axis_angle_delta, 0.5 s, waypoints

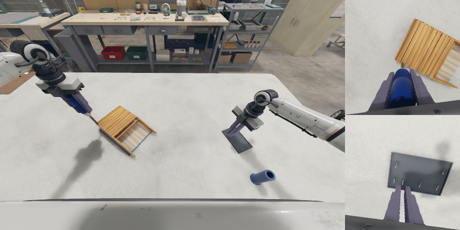R 463 -325 38, -7 18 -98, -92 -39 0, 9. L 500 420 196, 0 0 -100, 0 -100 0, 37. Base. Head 0 52. Camera 144 0 610, 62 0 -79, 0 -100 0

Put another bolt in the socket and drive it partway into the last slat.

right position: 0.0 0.0 0.0; gripper: 1.0
left position: 0.0 0.0 -0.4; rotation: -0.11 0.55 -0.83 0.2; gripper: 0.0
base: 0.0 0.0 0.0
head: 0.1 0.1
